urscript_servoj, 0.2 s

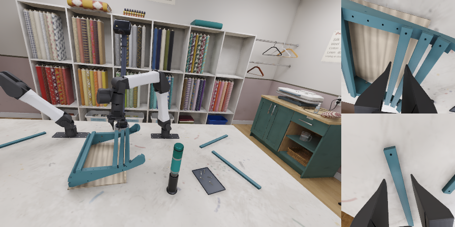R joints -74 43 63 70 83 -60, 168 -733 38, 14 -3 -99, 24 97 1, 44. L joints 61 11 88 73 98 68, 209 -2 136, 18 -4 -98, -13 99 -7, 25. Camera 990 135 556, -91 18 -37, 15 98 11
servoj([-1.2907, 0.7492, 1.1068, 1.2194, 1.4422, -1.0454]) # right
rq_move(106) # right
servoj([1.0636, 0.1873, 1.5425, 1.2824, 1.7110, 1.1908]) # left
rq_move(171) # left

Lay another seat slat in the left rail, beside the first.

servoj([-1.2937, 0.7492, 1.1521, 1.1679, 1.4313, -1.0445]) # right
